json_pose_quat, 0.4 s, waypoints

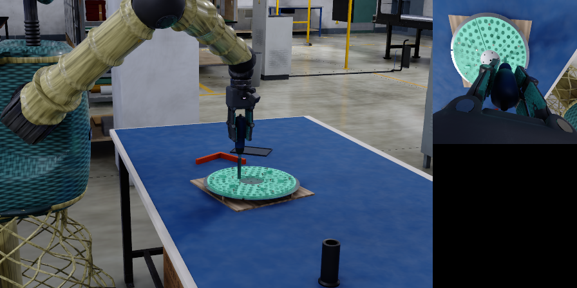R 661 -102 197, 0 1 -100, -99 -15 0, 34. Base. Camera 370 -1765 646, 12 95 -27, 99 -13 0
{"arm": {"position": [0.661, -0.102, 0.197], "rotation": [0.005, -0.759, 0.651, 0.004], "gripper": 0.034}, "base": [0.000, 0.000, 0.000]}

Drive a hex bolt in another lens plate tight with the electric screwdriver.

{"arm": {"position": [0.660, -0.096, 0.204], "gripper": 0.024}}
